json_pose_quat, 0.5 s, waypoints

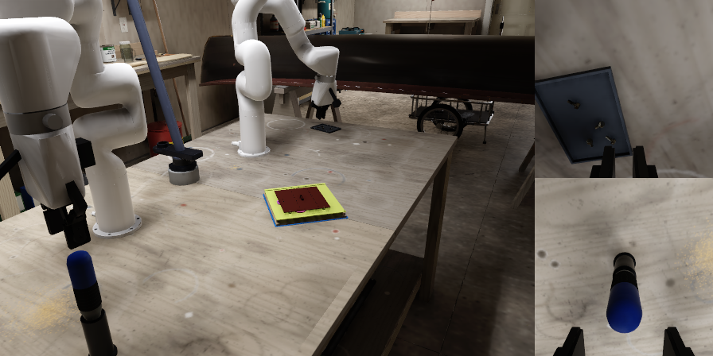R 399 -650 258, 1 0 -100, -99 17 -1, 56. L 175 690 83, -18 9 -98, -48 -88 1, 13. Camera 950 -951 555, -50 77 -39, 85 53 -4
{"right": {"position": [0.399, -0.650, 0.258], "rotation": [0.002, -0.643, 0.766, -0.002], "gripper": 0.056}, "left": {"position": [0.175, 0.690, 0.083], "rotation": [0.023, -0.964, 0.246, 0.100], "gripper": 0.013}}

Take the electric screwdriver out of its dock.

{"left": {"position": [0.144, 0.747, 0.076], "rotation": [0.029, -0.967, 0.230, 0.109]}}
